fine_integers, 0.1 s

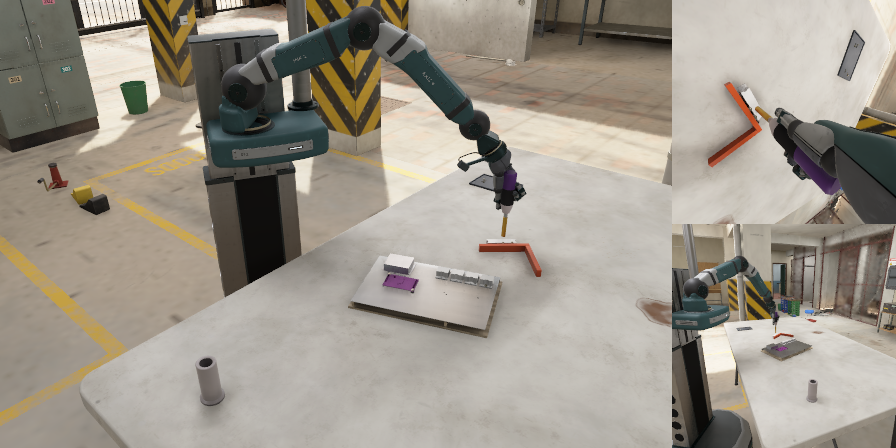R 387 643 157, 78 32 -53, -62 50 -60, 0, tips 71 93 78, 22 50 86, 5 41 73. Base. Camera 1520 -132 815, -85 21 -48, 26 96 -4
38710,64301,15669,-11986,17782,-2359,0,7068,9308,7801,2192,5015,8600,471,4128,7270,0,0,0

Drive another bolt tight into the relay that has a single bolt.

38819,64226,15587,-12008,17817,-2357,0,6448,9560,7958,2197,4830,8046,492,4230,6571,0,0,0
